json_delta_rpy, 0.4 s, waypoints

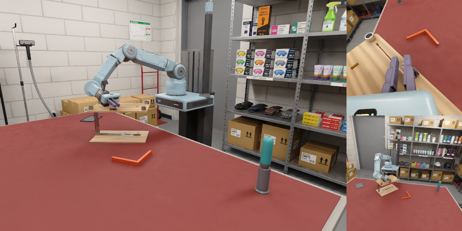R 672 193 204, -15 92 -35, 99 17 2, 11. Base. Camera 1219 1221 450, -66 -71 -26, -73 68 1

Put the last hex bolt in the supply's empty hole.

{"arm": {"position": {"x": 9.2, "y": 2.2, "z": 10.1}, "grip": 0.39}, "base": {"forward": 0.0, "left": -0.1, "turn_left": 0.0}}
